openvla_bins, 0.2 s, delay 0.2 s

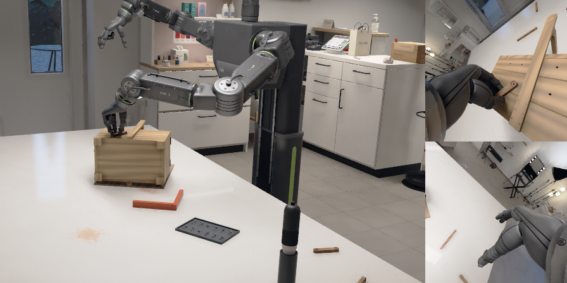R -395 -382 2190, -4 97 26, -88 9 -47, 81, tips 13 -11 103, 20 89 104, 5 89 105, -8 34 56, -18 33 51. L -315 -31 1802, -4 97 26, 79 19 -58, 12, tips 12 -25 105, 21 -50 106, 5 -50 105, -9 -36 47, -18 -35 43. Base. Camera 622, 4 -97 -26

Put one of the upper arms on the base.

128 128 128 128 128 128 255 128 128 128 128 128 128 128 128 128 128 128 128 128 128 128 128 128 128 128 128 128 49 128 126 128 128 128 127 128 128 128 128 128 128 128 128 128 128 128 128
